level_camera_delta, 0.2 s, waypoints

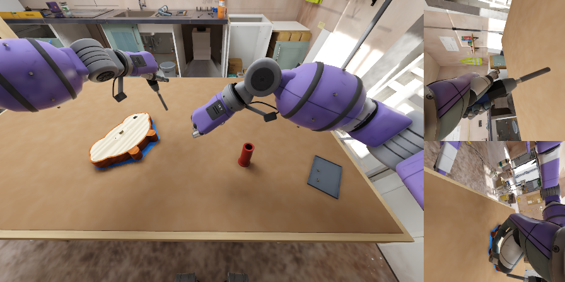R -28 317 310, -29 83 47, -80 6 -59, 0, tips 17 39 106, 19 51 108, 7 45 63, -10 43 56. L -240 252 539, -35 60 72, -85 12 -51, 0, tips 63 -98 79, 21 -30 76, 5 -28 63, -11 -27 56. Base. Head 0 50. Camera 1254, 0 77 64, 100 0 0

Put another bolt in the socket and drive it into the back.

R500500500t503516490i503486490m500500501r500499501 L536495488494512488501t501501501i500499492m500497495r500497496 B500500500
